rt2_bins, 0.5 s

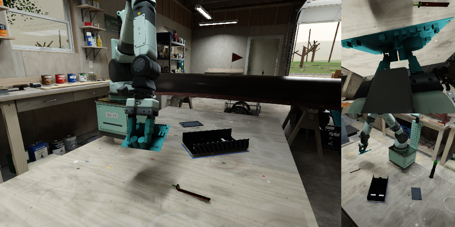R 300 -347 191, 7 -34 -94, 100 4 6, 50. Camera 613 -800 418, -40 88 -26, 91 42 1

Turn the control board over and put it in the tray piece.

0 176 143 130 95 124 198 147
